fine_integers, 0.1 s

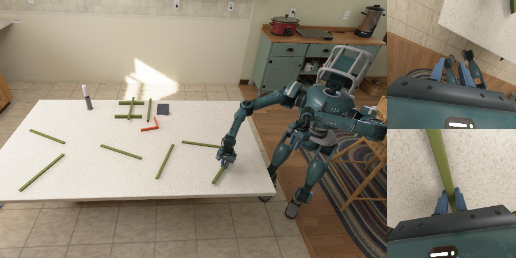R 597 -330 29, 0 0 -100, 14 -99 0, 17. L 430 -30 282, 0 0 -100, -58 -82 0, 34. Base. Camera 1533 103 1150, -62 -46 -64, -63 78 5
59740,-32989,2855,31331,2126,39,1695,42964,-3003,28220,29934,-9467,56,3419,0,0,0

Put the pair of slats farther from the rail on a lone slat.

58971,-34316,5756,31286,3361,-56,0,42943,-3002,28231,29933,-9466,61,3419,-2,0,0
